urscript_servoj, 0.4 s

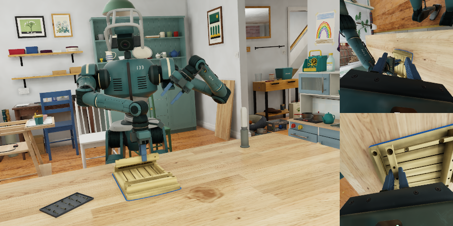R joints 79 -2 -94 53 -97 80 -48, 534 37 67, 0 0 -100, 97 24 0, 12. L joints 42 54 -18 120 108 -91 55, 375 173 290, 0 -70 -71, 0 71 -70, 48. Torso joints 374. Base. Camera 1754 44 447, -98 9 -16, 11 99 -8
servoj([1.3788, -0.0365, -1.6466, 0.9288, -1.6853, 1.4048, -0.8312]) # right
rq_move(226) # right
servoj([0.7257, 0.9465, -0.3213, 2.0937, 1.8899, -1.5961, 0.9637]) # left
rq_move(144) # left
set_torso([0.374])
set_base([0.000, 0.000, 0.0000])

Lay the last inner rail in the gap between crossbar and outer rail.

servoj([1.3743, -0.0348, -1.6485, 0.9316, -1.6883, 1.3988, -0.8267]) # right
rq_move(255) # right
servoj([0.7245, 0.9468, -0.3205, 2.0939, 1.8901, -1.5953, 0.9628]) # left
set_base([0.000, 0.000, -0.0002])
